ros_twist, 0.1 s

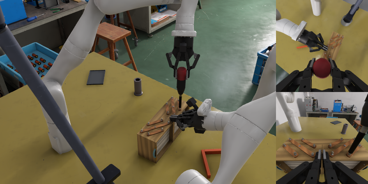R 388 -31 144, -13 92 -37, 99 14 0, 3. L 461 2 314, -41 -27 -87, -55 84 0, 35. Camera -348 -544 945, 57 56 -60, 68 -73 -4

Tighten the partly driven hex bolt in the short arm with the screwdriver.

right_twist: {linear: {x: 0.000, y: 0.000, z: 0.000}, angular: {x: 0.00, y: 0.00, z: 0.00}}
right_gripper: {position: 0.007}
left_twist: {linear: {x: 0.042, y: 0.035, z: 0.038}, angular: {x: -0.01, y: 0.00, z: 0.08}}
left_gripper: {position: 0.021}
